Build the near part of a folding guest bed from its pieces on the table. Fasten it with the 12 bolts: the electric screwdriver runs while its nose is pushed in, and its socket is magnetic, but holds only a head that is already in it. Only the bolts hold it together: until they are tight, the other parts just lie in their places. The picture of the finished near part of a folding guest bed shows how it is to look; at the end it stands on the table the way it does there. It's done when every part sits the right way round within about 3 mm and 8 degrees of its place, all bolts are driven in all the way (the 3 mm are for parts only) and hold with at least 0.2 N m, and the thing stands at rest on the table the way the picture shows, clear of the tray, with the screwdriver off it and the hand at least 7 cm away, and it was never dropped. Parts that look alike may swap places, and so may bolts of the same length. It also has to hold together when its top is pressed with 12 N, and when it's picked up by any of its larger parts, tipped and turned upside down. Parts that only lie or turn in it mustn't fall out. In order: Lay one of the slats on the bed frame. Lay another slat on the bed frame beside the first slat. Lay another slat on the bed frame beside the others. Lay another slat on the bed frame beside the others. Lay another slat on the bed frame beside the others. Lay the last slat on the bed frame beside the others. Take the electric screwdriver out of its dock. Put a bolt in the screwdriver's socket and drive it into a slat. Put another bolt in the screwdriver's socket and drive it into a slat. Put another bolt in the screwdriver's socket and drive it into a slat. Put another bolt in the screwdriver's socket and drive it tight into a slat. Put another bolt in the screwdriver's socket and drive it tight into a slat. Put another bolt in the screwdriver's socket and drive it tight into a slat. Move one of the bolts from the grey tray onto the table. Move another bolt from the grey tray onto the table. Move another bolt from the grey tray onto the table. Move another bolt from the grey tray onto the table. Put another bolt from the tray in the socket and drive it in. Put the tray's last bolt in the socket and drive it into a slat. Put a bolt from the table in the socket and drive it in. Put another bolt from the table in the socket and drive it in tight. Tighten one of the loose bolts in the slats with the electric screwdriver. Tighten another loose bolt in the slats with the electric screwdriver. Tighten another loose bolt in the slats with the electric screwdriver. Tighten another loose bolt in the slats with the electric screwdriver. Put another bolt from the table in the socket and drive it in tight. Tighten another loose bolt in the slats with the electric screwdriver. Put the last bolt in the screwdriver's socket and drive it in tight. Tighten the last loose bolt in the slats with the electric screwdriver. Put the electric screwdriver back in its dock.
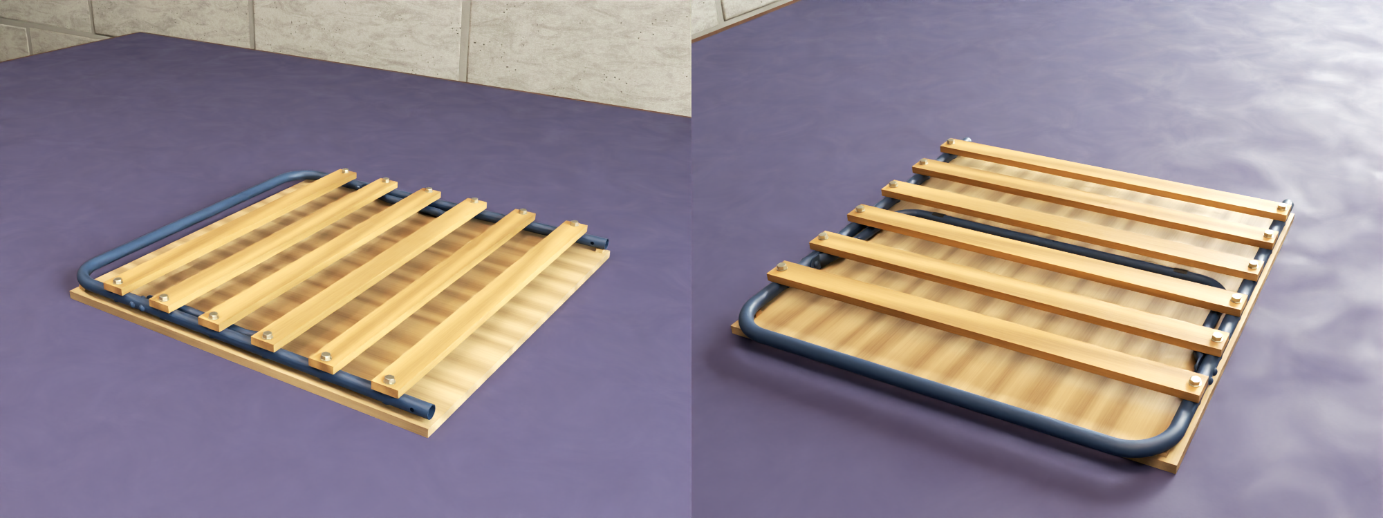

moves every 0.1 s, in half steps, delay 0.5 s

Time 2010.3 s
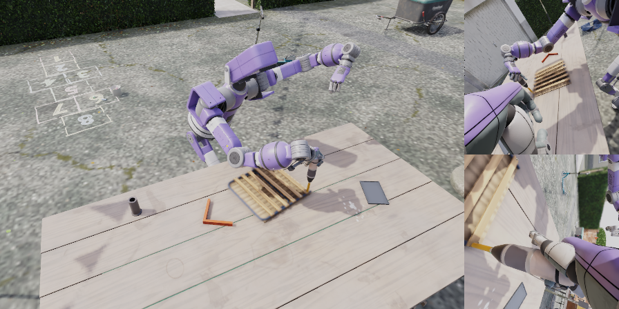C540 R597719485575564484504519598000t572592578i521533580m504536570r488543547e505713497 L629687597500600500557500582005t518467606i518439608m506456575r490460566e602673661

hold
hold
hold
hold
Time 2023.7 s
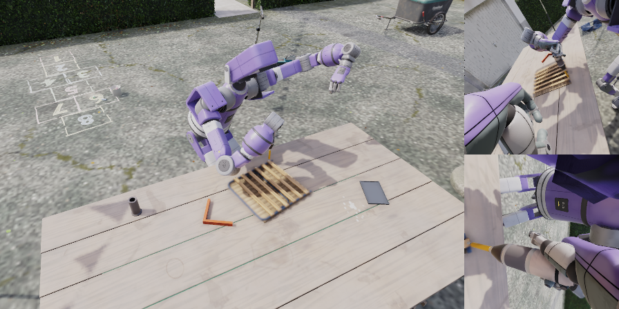C540 R554716551564564543433518572000t572592578i521533580m504536571r488543547e491727497 L629687597499600500557500582005t518467606i518439608m506456575r490460566e602672662

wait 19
R499500498
R499502498
R500504500
hold
R498502501
hold
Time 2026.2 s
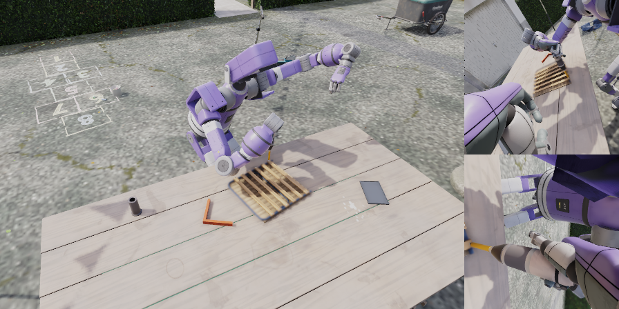C540 R553716550564564543433518572000t572592578i521533580m504536571r488543547e490727497 L629687597499600500557500582005t518467606i518439608m506456575r490460566e602672662

R499500498
R500500500e497496495
R500502500
hold
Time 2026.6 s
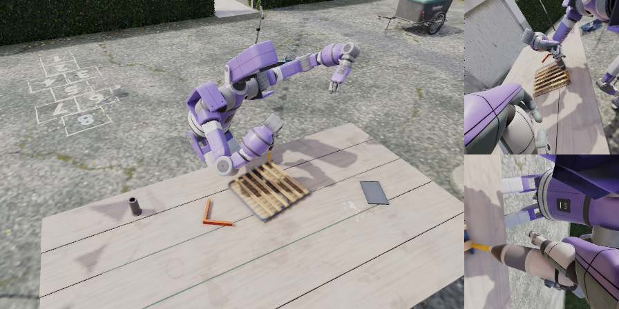C540 R553717550564564543433518572000t572592578i521533580m504536571r488543547e490727497 L629687597499600500557500582005t518467606i518439608m506456575r490460566e602672662

R499500498498500501500
hold
R498502501
R500498500
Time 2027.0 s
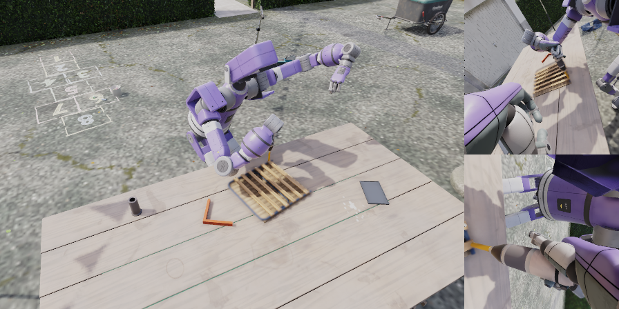C540 R553718550564564543433518572000t572592578i521533580m504536571r488543547e489727497 L629687597499600500557500582005t518467606i518439608m506456575r490460566e602673662

hold
hold
hold
hold
